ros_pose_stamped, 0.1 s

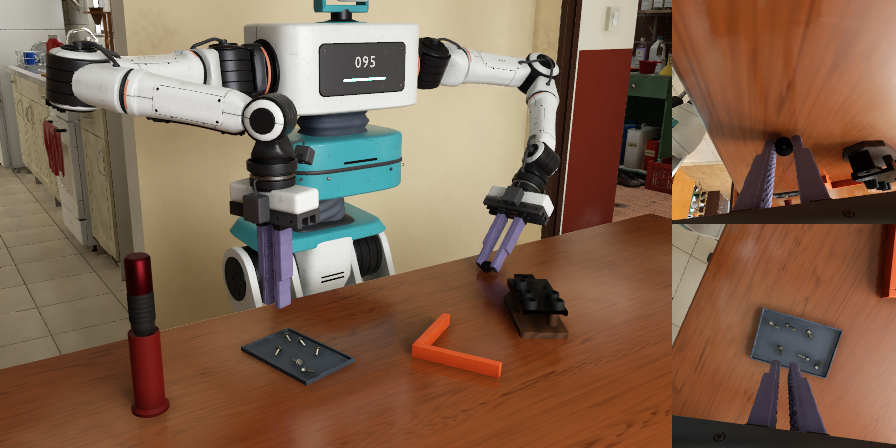R 399 -346 98, 1 0 -100, 95 30 1, 12. L 325 182 18, 15 -70 -70, 98 20 0, 22. Base. Camera 1196 -792 480, -79 54 -29, 57 82 0
right_pose: {position: {x: 0.3992, y: -0.3455, z: 0.0983}, orientation: {x: 0.591, y: 0.806, z: 0.003, w: 0.001}}
right_gripper: {position: 0.0117}
left_pose: {position: {x: 0.3246, y: 0.1818, z: 0.0183}, orientation: {x: 0.582, y: 0.715, z: -0.244, w: 0.300}}
left_gripper: {position: 0.0220}
base: {forward: 0.0000, left: 0.0000, turn_left: 0.000}

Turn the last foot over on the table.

right_pose: {position: {x: 0.3993, y: -0.3453, z: 0.0985}, orientation: {x: 0.591, y: 0.806, z: 0.003, w: 0.001}}
left_pose: {position: {x: 0.3243, y: 0.1800, z: 0.0253}, orientation: {x: 0.598, y: 0.729, z: -0.212, w: 0.256}}
left_gripper: {position: 0.0161}
